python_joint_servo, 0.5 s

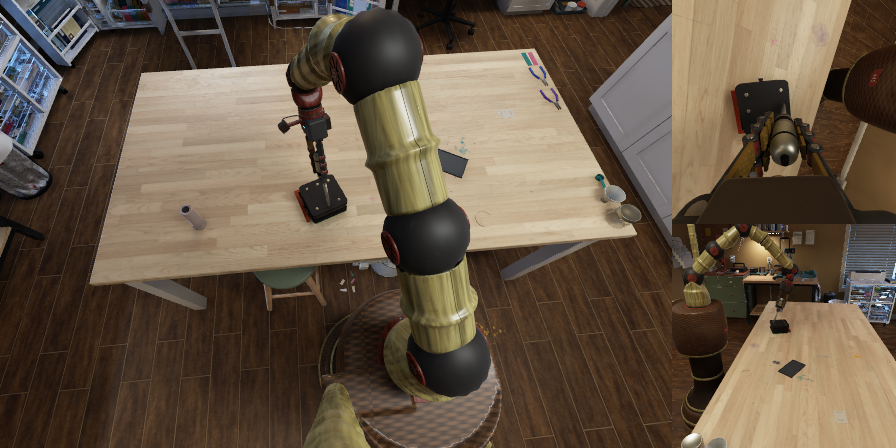R joints -18 45 0 90 1 66 90, 580 182 214, -34 -9 -94, -89 -29 35, 32. Torso joints 278. Base. Camera 40 189 986, 41 -4 -91, -9 -100 0
arm.servo_j([-0.310, 0.780, 0.001, 1.564, 0.022, 1.148, 1.563])
arm.gripper.move(0.032)
torso.move(0.278)
base.move(0.000, 0.000, 0.000)

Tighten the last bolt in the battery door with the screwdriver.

arm.servo_j([-0.309, 0.963, -0.047, 1.325, 0.022, 1.407, 1.566])
arm.gripper.move(0.000)
